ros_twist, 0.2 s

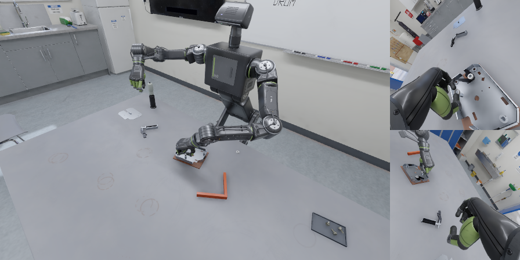R 465 -300 244, 0 1 -100, 76 65 0, 14, tips 17 27 106, 17 67 107, 6 43 74, -10 40 66, -21 39 59. L 524 90 38, 4 -4 -100, -27 96 -5, 4, tips 18 -33 107, 18 -58 109, 7 -45 63, -10 -43 56, -22 -42 51. Base. Camera 978 539 714, -59 -50 -63, -66 75 2

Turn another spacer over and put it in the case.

right_twist: {linear: {x: 0.000, y: 0.000, z: 0.000}, angular: {x: 0.00, y: 0.00, z: 0.00}}
right_gripper: {position: 0.014}
right_thumb: {thumb_x: 0.000, thumb_y: 0.000, thumb_z: 0.000}
right_index: {index_x: 0.000, index_y: 0.000, index_z: 0.000}
right_middle: {middle_x: 0.000, middle_y: 0.000, middle_z: 0.000}
right_ring: {ring_x: 0.000, ring_y: 0.000, ring_z: 0.000}
right_little: {little_x: 0.000, little_y: 0.000, little_z: 0.000}
left_twist: {linear: {x: -0.001, y: 0.000, z: -0.005}, angular: {x: 0.03, y: 0.10, z: 0.00}}
left_gripper: {position: 0.000}
left_thumb: {thumb_x: 0.000, thumb_y: 0.000, thumb_z: 0.000}
left_index: {index_x: 0.000, index_y: 0.000, index_z: 0.000}
left_middle: {middle_x: 0.000, middle_y: 0.000, middle_z: 0.000}
left_ring: {ring_x: 0.000, ring_y: 0.000, ring_z: 0.000}
left_little: {little_x: 0.000, little_y: 0.000, little_z: 0.000}
cmd_vel: {linear: {x: 0.000, y: 0.000}, angular: {z: 0.00}}
